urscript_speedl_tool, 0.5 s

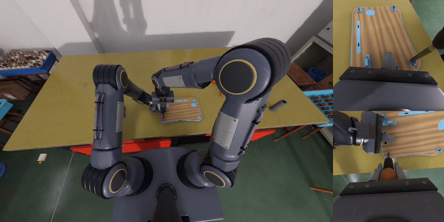R -19 551 354, -1 100 1, 100 0 9, 34. L -4 692 420, 76 64 -13, -17 0 -99, 0. Base. Camera 718, 0 86 51, 100 0 0

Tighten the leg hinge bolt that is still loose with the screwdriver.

speedl(in_tool([0.000, 0.002, 0.019, 0.00, 0.00, 0.00]), a=5) # right
rq_move(199) # right
speedl(in_tool([0.000, 0.000, 0.000, 0.00, 0.00, 0.00]), a=5) # left
rq_move(246) # left
set_base([0.000, 0.000, 0.000])
